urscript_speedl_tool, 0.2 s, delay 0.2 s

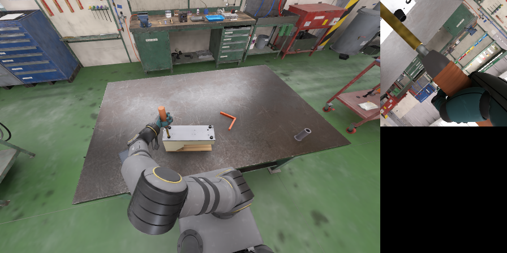R -77 478 414, 91 8 41, -41 5 91, 0, tips 29 55 85, 17 30 59, 5 29 59. Base. Camera 1543, 0 80 59, 100 0 0

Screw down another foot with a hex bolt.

speedl(in_tool([-0.002, 0.002, 0.002, 0.00, 0.00, 0.00]), a=5)
rq_move(255)
set_thumb([0.000, 0.000, 0.000])
set_index([0.000, 0.000, 0.000])
set_middle([0.000, 0.000, 0.000])
set_base([0.000, 0.000, 0.00])
